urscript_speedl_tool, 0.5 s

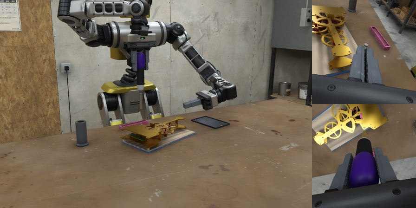R -58 172 1188, 0 100 -1, -89 0 -46, 34. L 128 355 1329, -93 21 -30, -30 0 95, 2. Base. Camera 450, 0 25 97, 100 1 0

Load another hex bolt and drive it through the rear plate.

speedl(in_tool([-0.014, -0.081, -0.010, 0.00, 0.00, 0.00]), a=5) # right
rq_move(255) # right
speedl(in_tool([0.000, 0.000, 0.000, 0.00, 0.00, 0.00]), a=5) # left
rq_move(246) # left
set_base([0.000, 0.000, 0.000])
